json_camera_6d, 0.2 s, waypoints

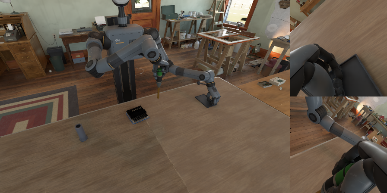R 87 -128 868, 0 78 63, 71 -44 55, 25, tips 17 18 124, 24 58 125, 6 61 124, -14 43 56. L 510 55 1108, 2 80 60, -43 -54 73, 0, tips 17 -38 108, 24 -52 110, 6 -44 75, -13 -40 67. Base. Camera 722, -2 -80 -60
{"right": {"position": [0.087, -0.128, 0.868], "rotation": [-0.704, -0.444, 0.555, 0.711, -0.444, 0.546], "gripper": 0.025, "thumb": [0.017, 0.018, 0.124], "index": [0.024, 0.058, 0.125], "middle": [0.006, 0.061, 0.124], "ring": [-0.014, 0.043, 0.056]}, "left": {"position": [0.510, 0.055, 1.108], "rotation": [-0.903, 0.269, -0.336, -0.430, -0.535, 0.727], "gripper": 0.000, "thumb": [0.017, -0.038, 0.108], "index": [0.024, -0.052, 0.110], "middle": [0.006, -0.044, 0.075], "ring": [-0.013, -0.040, 0.067]}, "base": [0.000, 0.000, 0.000]}

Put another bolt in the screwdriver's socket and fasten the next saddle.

{"right": {"position": [0.087, -0.129, 0.868], "rotation": [-0.704, -0.443, 0.556, 0.711, -0.443, 0.547], "gripper": 0.010, "thumb": [0.018, 0.047, 0.116], "index": [0.024, 0.047, 0.122], "middle": [0.006, 0.043, 0.114], "ring": [-0.013, 0.043, 0.056]}, "left": {"position": [0.510, 0.055, 1.108], "rotation": [-0.903, 0.269, -0.335, -0.429, -0.535, 0.727], "gripper": 0.000, "thumb": [0.018, -0.040, 0.106], "index": [0.024, -0.049, 0.107], "middle": [0.006, -0.044, 0.074], "ring": [-0.013, -0.040, 0.066]}, "base": [0.000, 0.000, 0.000]}
